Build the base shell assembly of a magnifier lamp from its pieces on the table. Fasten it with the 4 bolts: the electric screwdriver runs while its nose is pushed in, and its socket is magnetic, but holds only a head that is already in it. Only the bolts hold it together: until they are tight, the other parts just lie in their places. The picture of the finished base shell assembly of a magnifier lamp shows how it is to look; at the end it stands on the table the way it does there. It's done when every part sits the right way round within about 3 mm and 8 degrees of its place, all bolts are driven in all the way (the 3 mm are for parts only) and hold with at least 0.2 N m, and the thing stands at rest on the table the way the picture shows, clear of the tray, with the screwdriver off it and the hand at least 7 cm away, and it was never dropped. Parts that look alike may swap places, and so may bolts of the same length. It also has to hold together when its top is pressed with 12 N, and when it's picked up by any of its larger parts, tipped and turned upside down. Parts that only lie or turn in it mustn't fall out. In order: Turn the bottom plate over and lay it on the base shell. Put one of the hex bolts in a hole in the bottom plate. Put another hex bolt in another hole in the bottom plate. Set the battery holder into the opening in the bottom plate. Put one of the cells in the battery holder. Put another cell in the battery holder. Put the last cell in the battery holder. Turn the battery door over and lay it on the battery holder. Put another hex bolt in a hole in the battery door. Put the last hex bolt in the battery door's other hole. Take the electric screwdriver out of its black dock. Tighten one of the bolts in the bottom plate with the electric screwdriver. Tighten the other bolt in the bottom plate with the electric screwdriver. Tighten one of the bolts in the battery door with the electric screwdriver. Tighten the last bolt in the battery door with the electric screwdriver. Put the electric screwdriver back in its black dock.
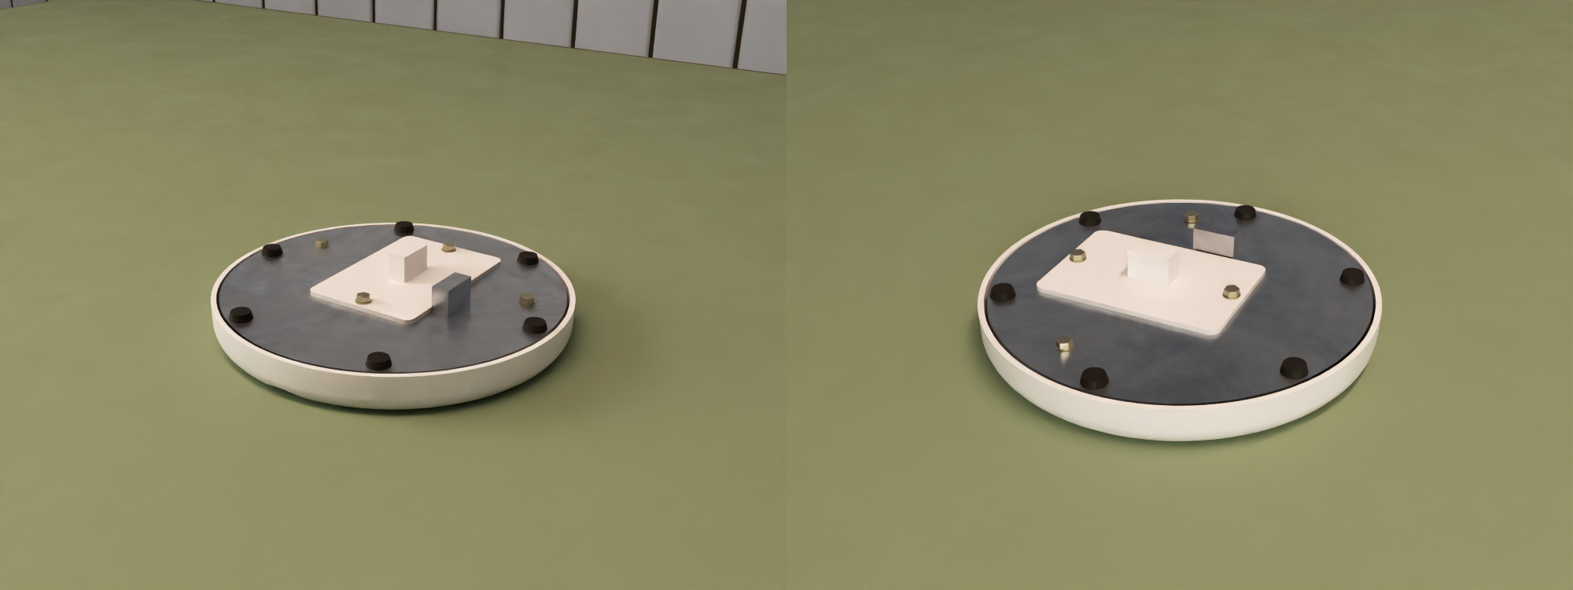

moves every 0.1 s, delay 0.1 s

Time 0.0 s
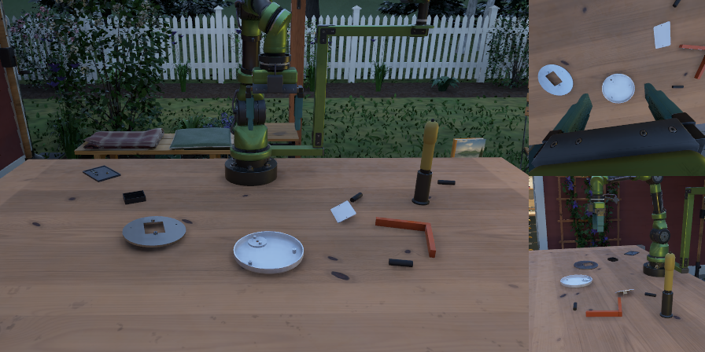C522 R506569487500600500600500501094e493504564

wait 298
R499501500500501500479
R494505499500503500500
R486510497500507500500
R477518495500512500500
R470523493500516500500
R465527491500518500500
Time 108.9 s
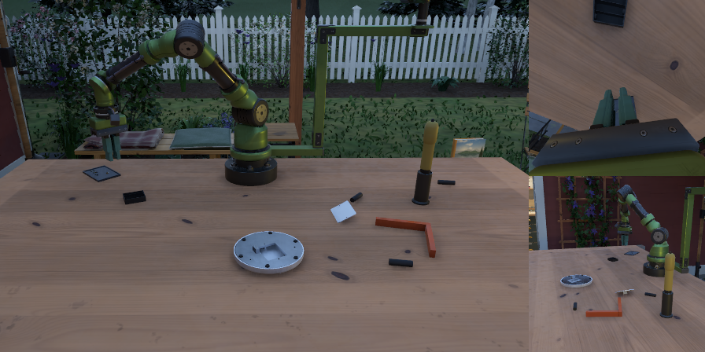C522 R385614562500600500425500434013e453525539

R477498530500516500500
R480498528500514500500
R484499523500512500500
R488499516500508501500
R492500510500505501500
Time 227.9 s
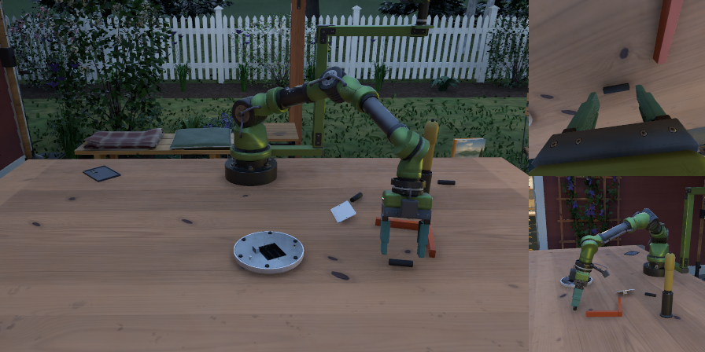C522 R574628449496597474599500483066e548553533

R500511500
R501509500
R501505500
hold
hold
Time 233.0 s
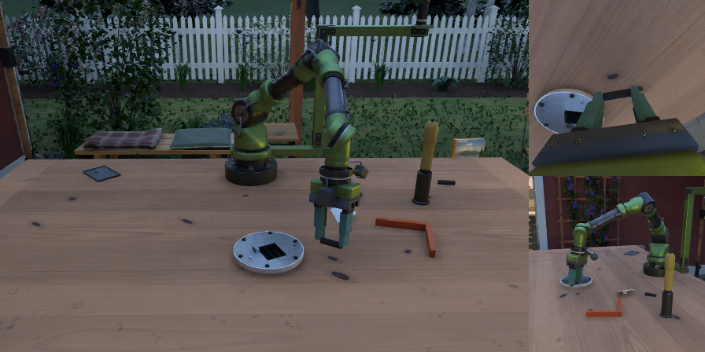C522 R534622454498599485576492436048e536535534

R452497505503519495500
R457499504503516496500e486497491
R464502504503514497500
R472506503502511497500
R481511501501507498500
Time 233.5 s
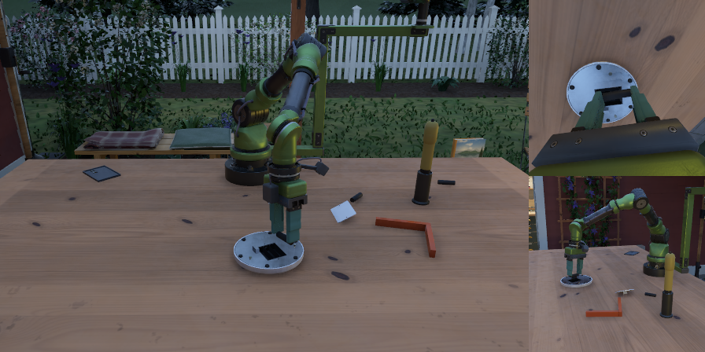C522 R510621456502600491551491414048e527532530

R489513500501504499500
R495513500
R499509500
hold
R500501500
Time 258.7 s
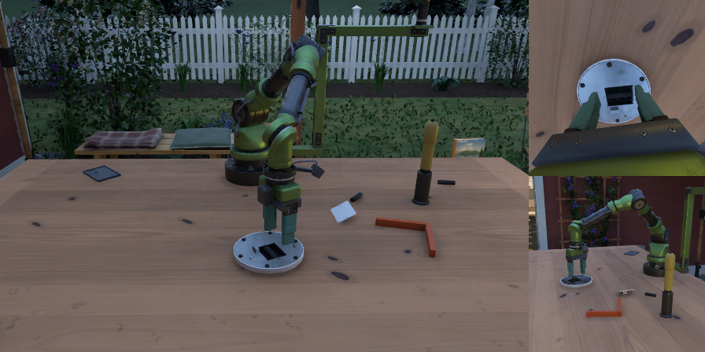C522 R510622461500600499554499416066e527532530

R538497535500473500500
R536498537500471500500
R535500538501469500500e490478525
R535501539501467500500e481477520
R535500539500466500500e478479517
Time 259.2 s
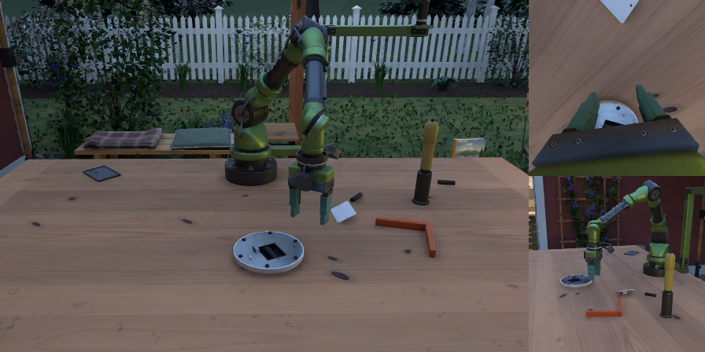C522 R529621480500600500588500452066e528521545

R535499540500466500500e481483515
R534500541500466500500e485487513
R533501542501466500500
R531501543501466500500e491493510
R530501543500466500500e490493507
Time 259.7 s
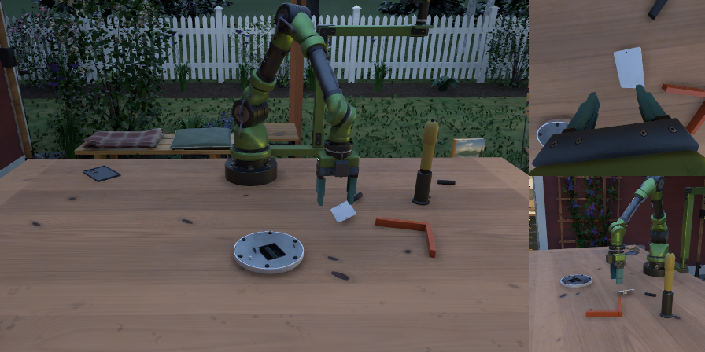C522 R548621502500600500599500514066e520513554

R528501542500469500500
R527502542501472500500e498498506
R524503539501476500500
R519505533500480500500
R515509526500484500500e504502498
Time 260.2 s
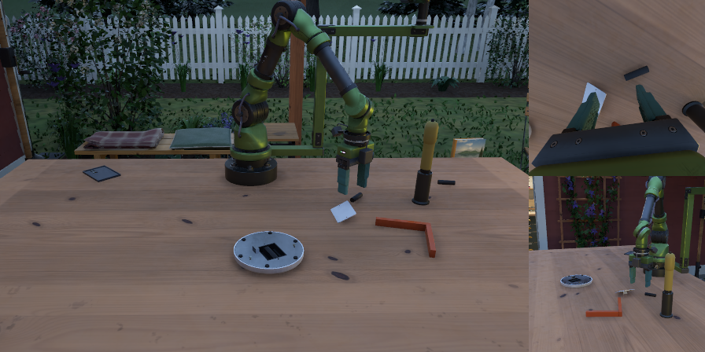C522 R562622524500600500577500564066e517511557

R511513520501489500500
R506513511501495500500
R502512505
R500507500
R500503500500500499500
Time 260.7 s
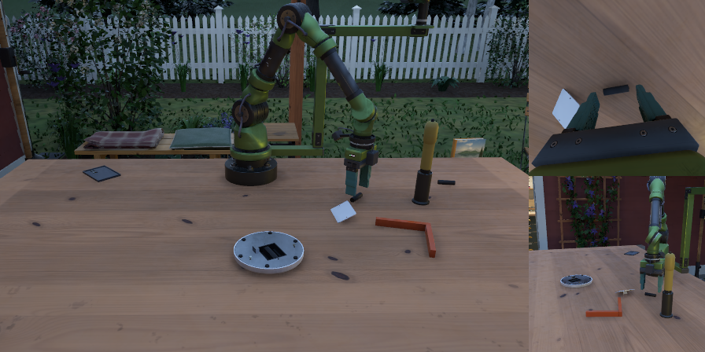C522 R567628533500600500565500576066e521513556

hold
hold
hold
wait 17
R500502500
R499505499
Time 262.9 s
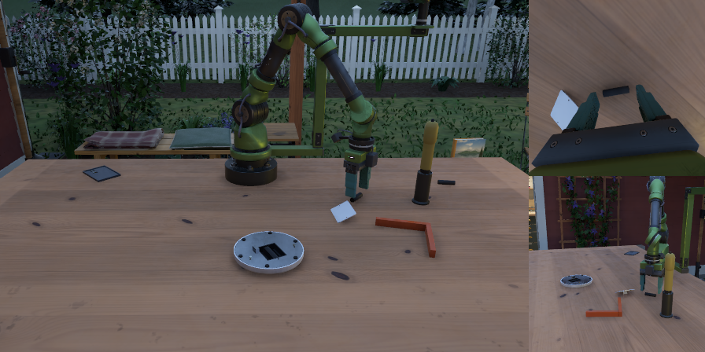C522 R567629533500600500565500576066e521513556

R499507500
R500507500
R500505500
hold
hold
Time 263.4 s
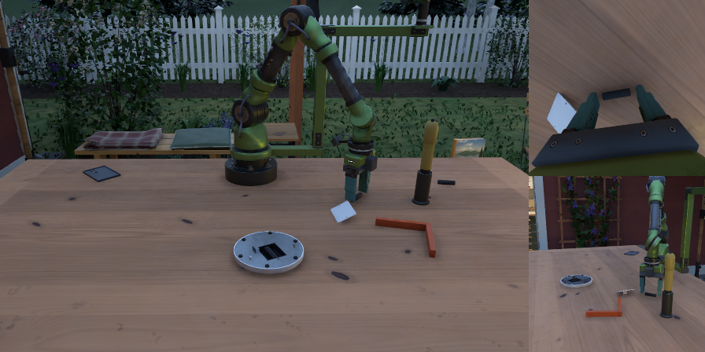C522 R567632533500600500565500576066e523514555

R500500500500500501495
hold
hold
hold
R500500500500500499495
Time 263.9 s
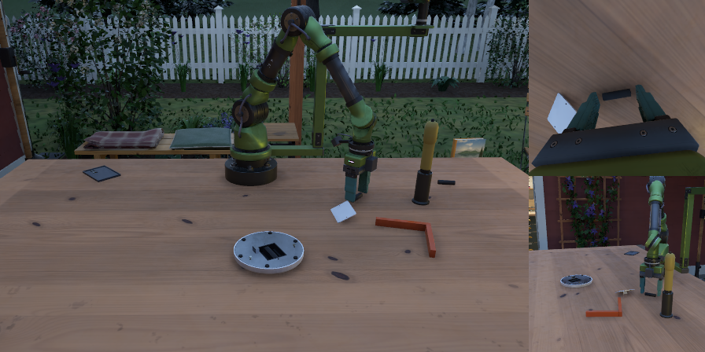C522 R567632533500600500565500576065e523514555

hold
R500500500500500500495
hold
R500500500500500500495
hold
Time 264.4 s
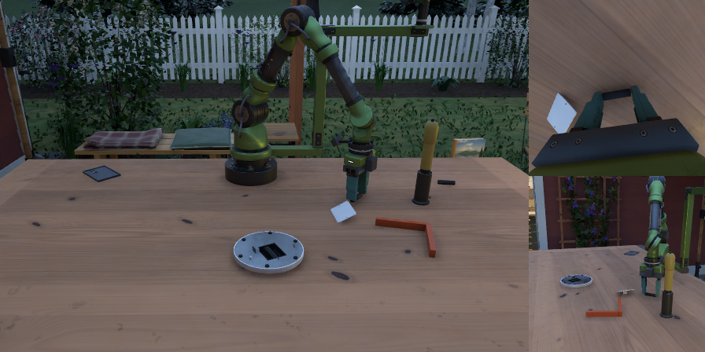C522 R567632533500600500565500576051e523514554

R500500500500500500495
hold
R500500500500500500495
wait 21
R499494499
R498485498500499500500
R493481492500496500500
R487481484500493501500
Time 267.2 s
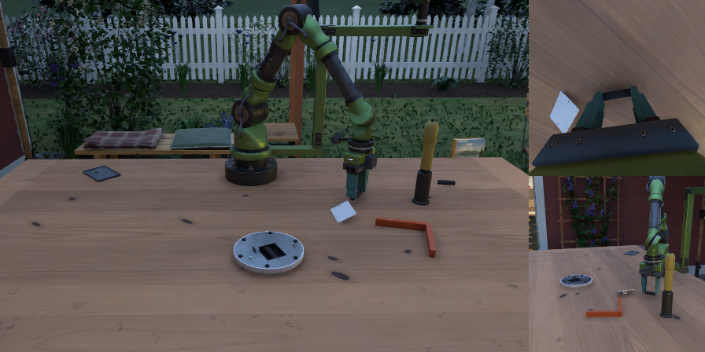C522 R567629532500600500564500577048e521513555

R479483475501490501500
R472486468501487501500
R468491463501484501500
R467494461500483501500
R467497460500483501500
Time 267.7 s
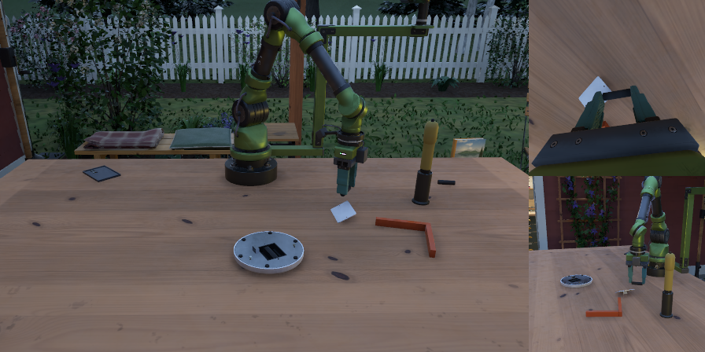C522 R555621518499600501547499588048e512510553

R467498460501484501500
R467499460501483501500
R466499461501483501500
R466499461501483501500
R466500461502483500500
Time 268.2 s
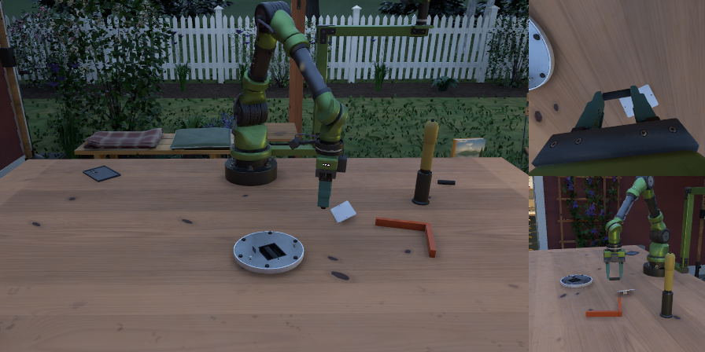C522 R537620497497600502518498598048e505512545

R466501461502483500500
R466501462501483500500
R467501462501483500500
R468501461502483499500
R469502462502483499500
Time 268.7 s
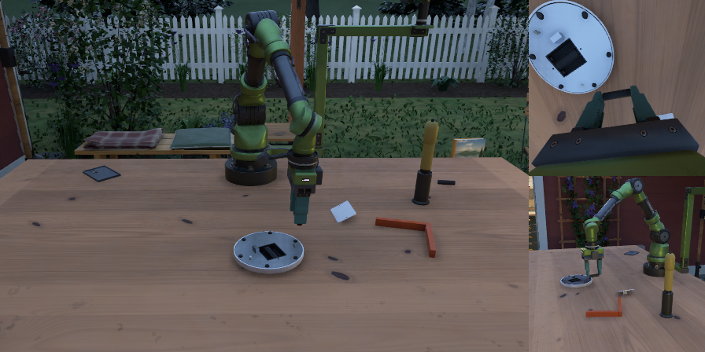C522 R519620476496600505487495599048e499518533

R470502465501484499500
R474502470501486499500
R479502475501489499500
R485507481501492499500
R490512488500495500500
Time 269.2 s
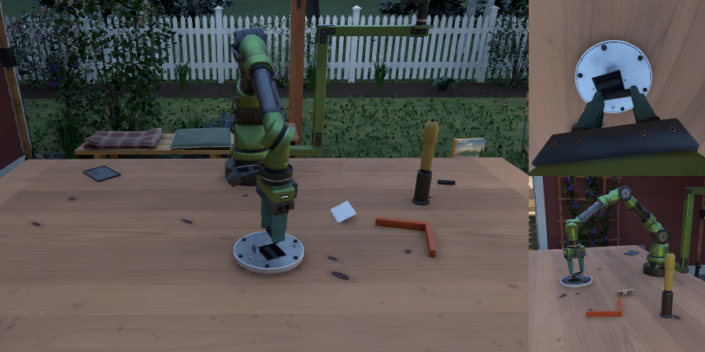C522 R504621459497600508461492592048e492527522

R494513494500497500500
R497511497
R500508499
hold
hold
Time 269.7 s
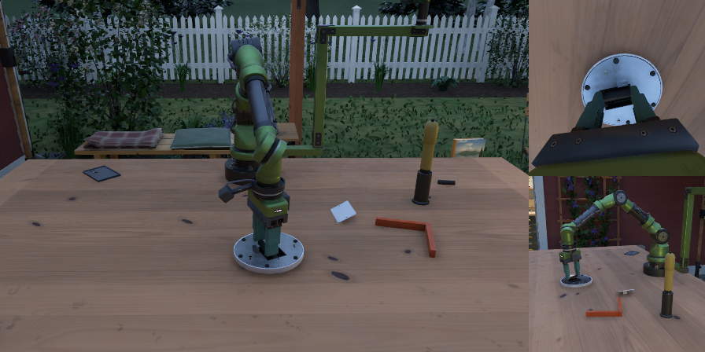C522 R501627455497600508456491590048e490531517

hold
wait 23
R499501500
R499501500501499500500
R499502500
R499502500
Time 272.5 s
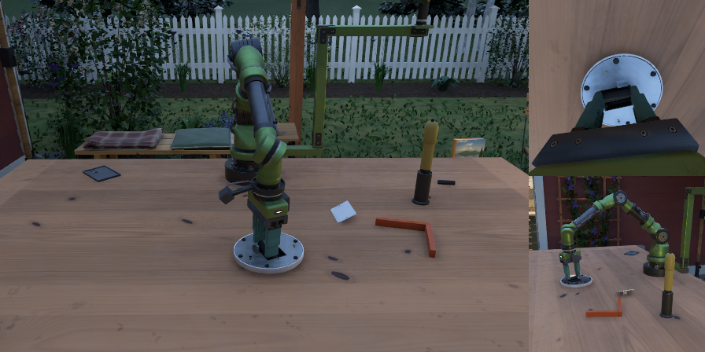C522 R501627456496600509456491589048e490532517

R499503500
R500503500
R500502500
R500502500
R500502500
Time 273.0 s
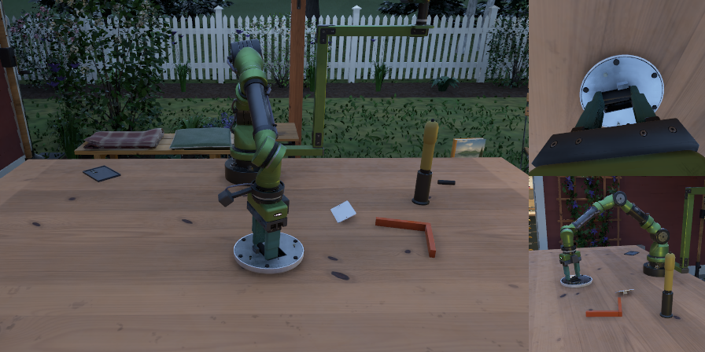C522 R501628456496600509456491589048e490532517

hold
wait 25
R501500499
R501500499499500500500
R501501500497500499500
R500501500496500498500
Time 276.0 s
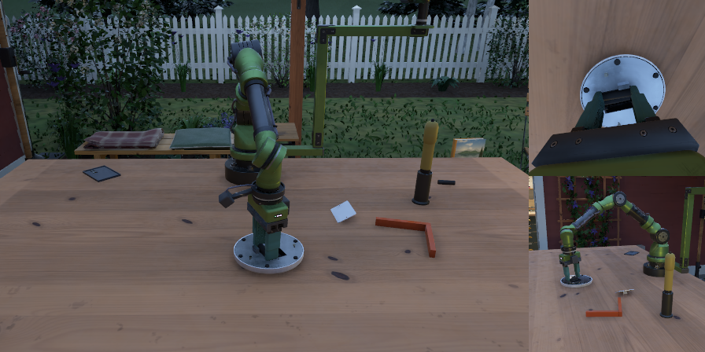C522 R501629455496600508456491589048e490533516

R500502500496500498500
R500502500496500498500
R500502500
R500501500499500499500
R500501500
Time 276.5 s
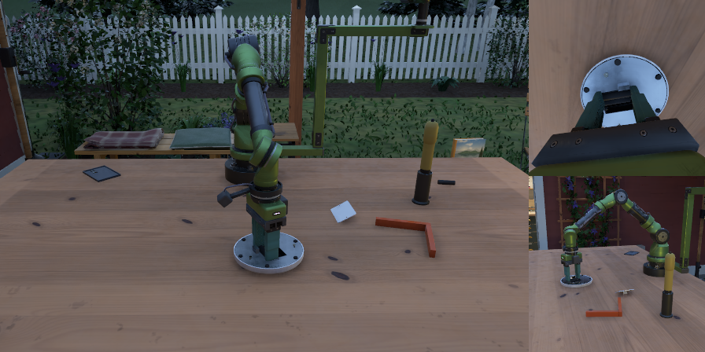C522 R501630455500600501455498590048e488530518

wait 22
R500500500500500500514
R500500500500500500507
hold
hold
hold
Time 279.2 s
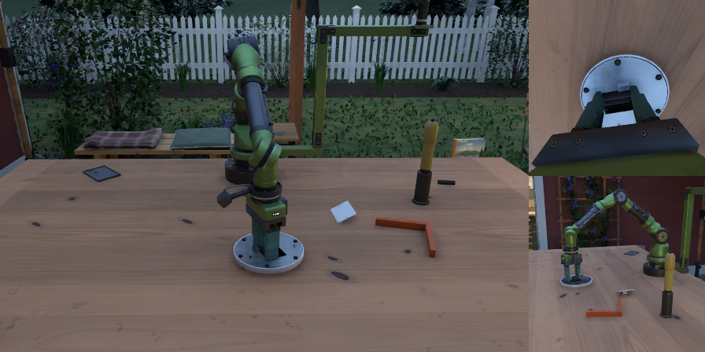C522 R501630455500600501455499590052e488530518

hold
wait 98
R500494500
R500486500
R503481499499498501500
R508480499499496501475
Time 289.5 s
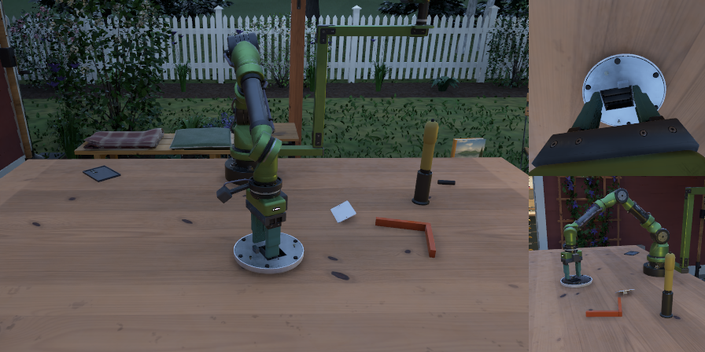C522 R501627455500600501455499590055e488529519

R519481498499492501500
R529483496498487502500
R539483495497482503500
R545482496496480503500
R548482498496479503500
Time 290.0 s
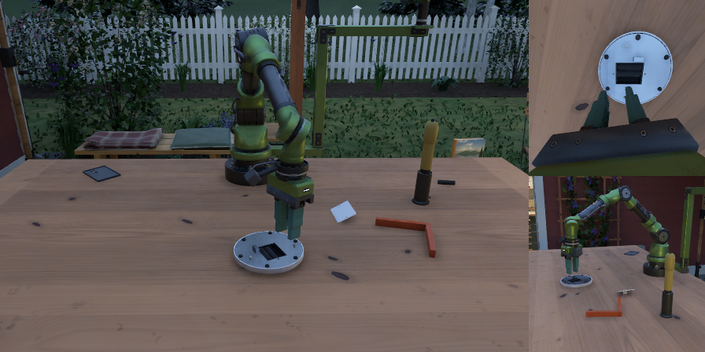C522 R515617453496600497436500577030e494526522

R549482500496480502500
R550483503496481502500
R550484505496482501500
R550484507496482501500
R548484509496482501500
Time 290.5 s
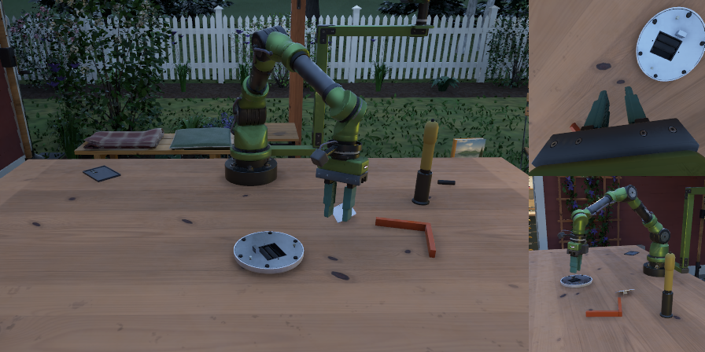C522 R539608454495599488415502552030e504526524

R549484511496482501500
R548485512496483501500
R548486515497484500500
R547485517496484500500
R546485519496483500500
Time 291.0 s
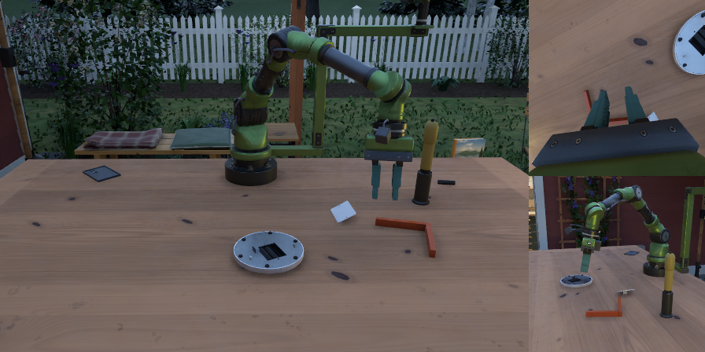C522 R567599461499598480402503520030e514527527

R546484521496483500500
R545484523496484499500
R544484525496484499500
R543485528496484499500
R541485530497484499500
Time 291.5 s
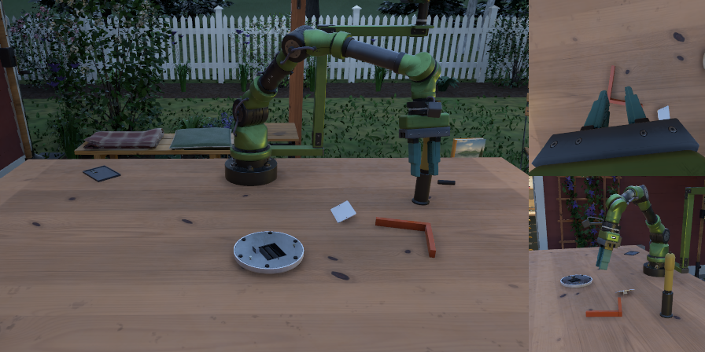C522 R591590474507596473401504489030e523527532

R540485532497483499500
R539485534496483498500
R537485535496484498500
R534484536496484498500
R533484538496483498500
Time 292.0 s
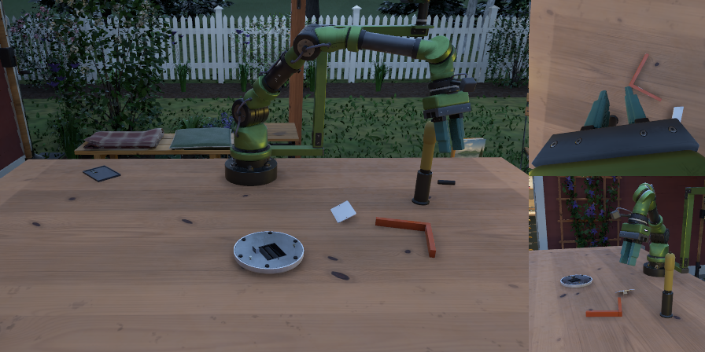C522 R610583490516594471408504462030e530526539

R532484540496483498500
R528487538497485498500
R523489535498486498500
R518492528498488498500
R514494523498491498500
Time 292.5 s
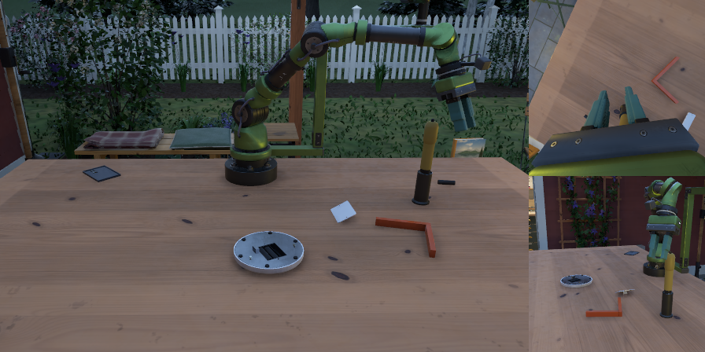C522 R627575511529591472424504435030e535525546

R510497518498493498500
R509498517499493499500
R511501522499491499500
R514506529498488498500e500499501
R514517534497487497500
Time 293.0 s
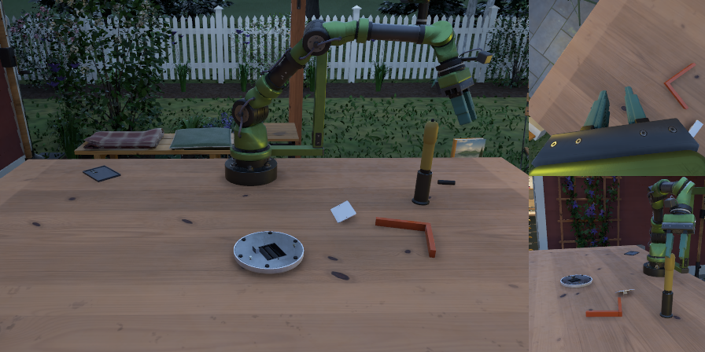C522 R633575523536590474435503424030e536524549

R513530535497486497500
R512538534498486497500
R511541531498487497500
R510542530498488497500
R509544529498487497500e510512494
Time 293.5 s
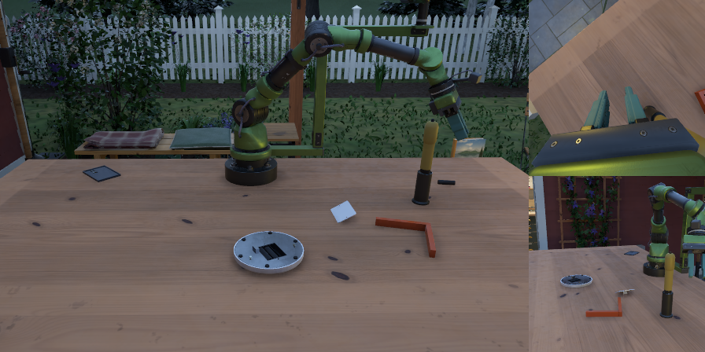C522 R640592540546586480456502410030e537525549

R508544528498487497500e511515490
R507543527498488497500
R506540526498489497500e513516495
R505538523499489497500
R504533517499492498500e511517494
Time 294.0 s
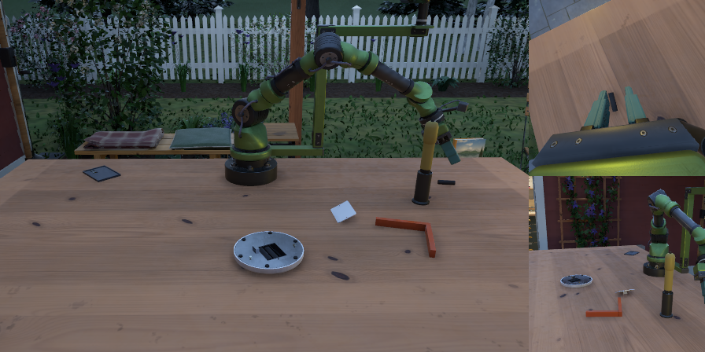C522 R644615555554583488477500403030e543533547

R503528511499495499500
R502521506500497499500e507513495
R501514501
R500507499
hold
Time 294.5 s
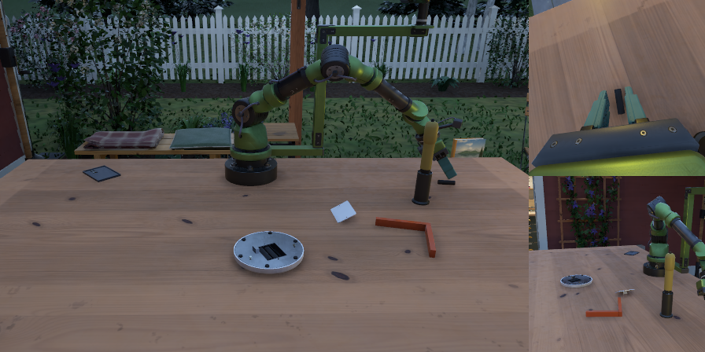C522 R645626559556582491484500401030e548540545

hold
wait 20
R500503500
R500508500e502506497
R500512500
R501512499e503509495
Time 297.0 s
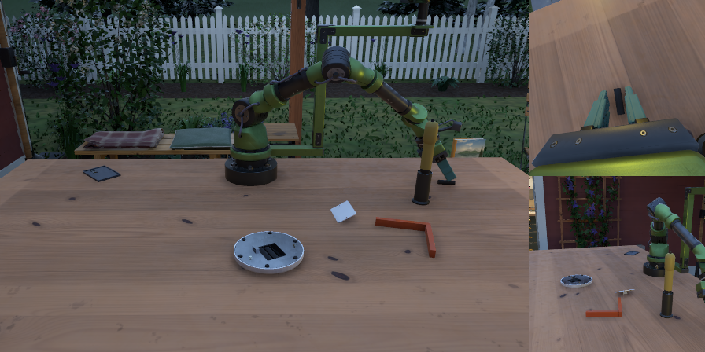C522 R645629559556582491484500401030e548541544

R501509499
hold
hold
R500500501500500500496
hold
hold
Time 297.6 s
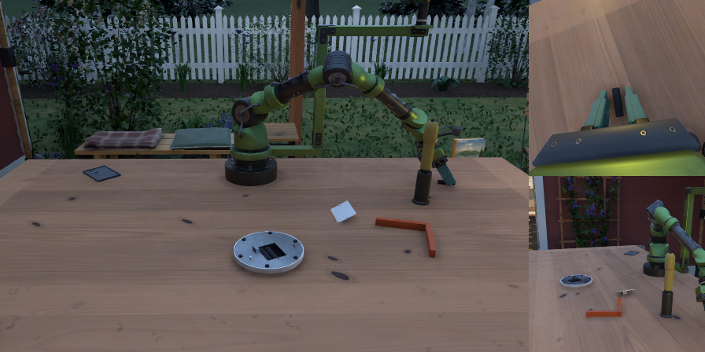C522 R645632559556582491484500401030e549544543

R500500500500500500496
hold
R500500500500500500496
hold
R500500500500500500496
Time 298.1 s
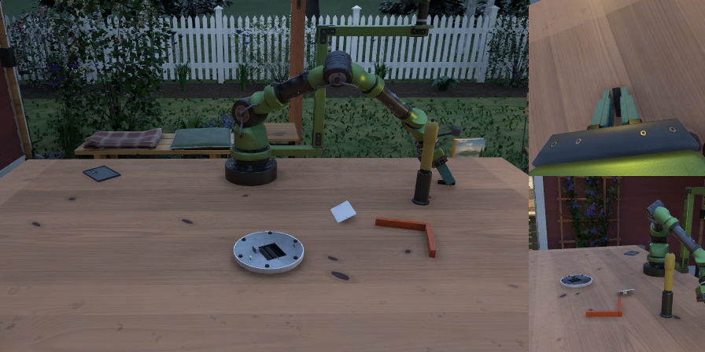C522 R645632559556582491485500401018e549544543

hold
R500500500500500500496
hold
hold
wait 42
R500498500
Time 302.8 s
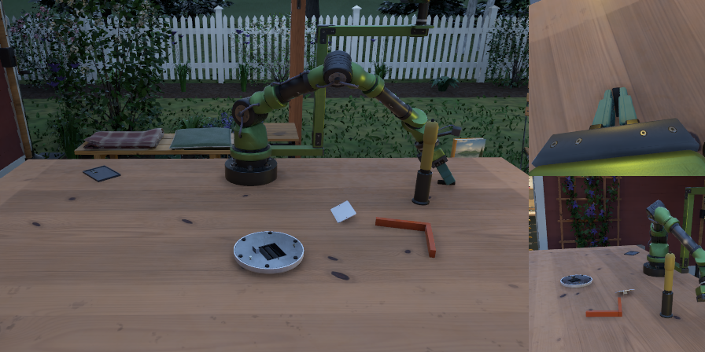C522 R645632559556582491484500401013e549544543

R499491499500501500500
R496482498500502500500
R487476494500506501500
R476474489501511502500
R467474484501516502500e475470501
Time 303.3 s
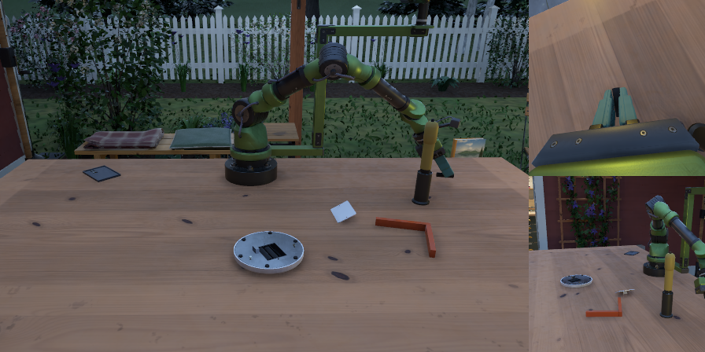C522 R641624557555582488478500402013e546539544

R460474482501519503500
R457474481501521503500
R456475481501522502500
R455478480501522502500
R454482480501522502500
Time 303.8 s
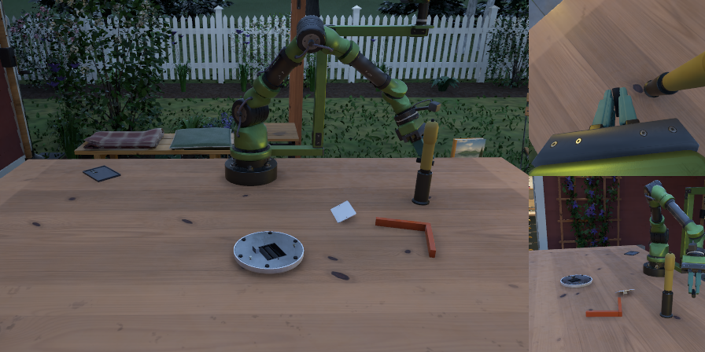C522 R620610547545584471445501416013e531522547

R452493480500523502500
R450505479499523501500
R451516480499523501500
R453522481499522500500
R455524483499521500500
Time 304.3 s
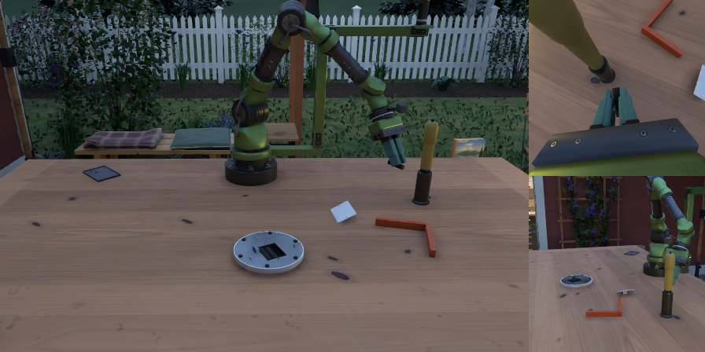C522 R594611537529585456416500445013e519513554

R457523484498520500500e499501497
R462521486498517500500
R468519488498514499500
R476517491499511499500
R483517494499508500500
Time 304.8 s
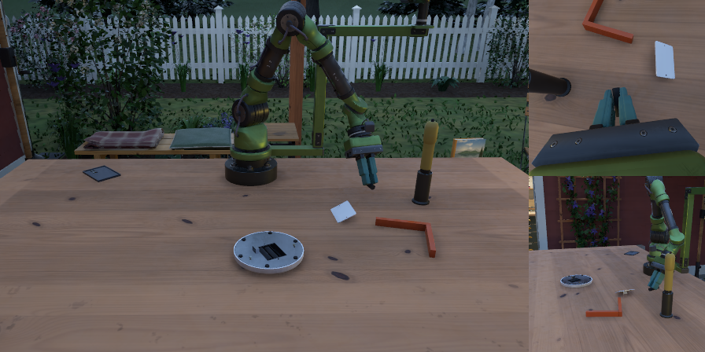C522 R575622530516583447404500472013e519513553

R490517496500505500500
R494516498
R497514499500501500500
R499511500
R501507500
